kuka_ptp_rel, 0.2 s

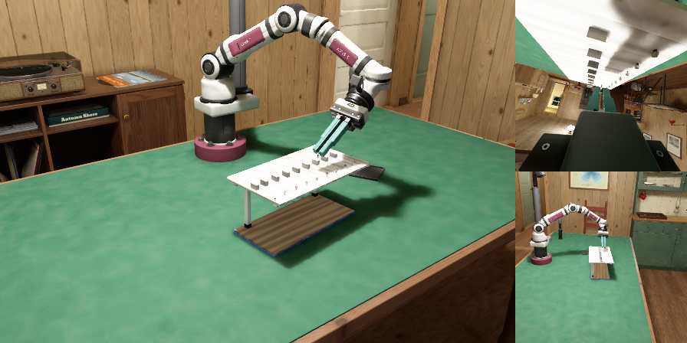R joints -20 54 68 -86 98 -96, 513 -31 184, 12 -83 -55, 96 23 -14, 6. Camera 1231 -710 570, -75 52 -41, 57 82 0

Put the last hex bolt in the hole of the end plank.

PTP_REL {A1 4.06, A2 1.89, A3 -0.46, A4 -4.94, A5 -2.35, A6 5.25}
GRIP(0.0)
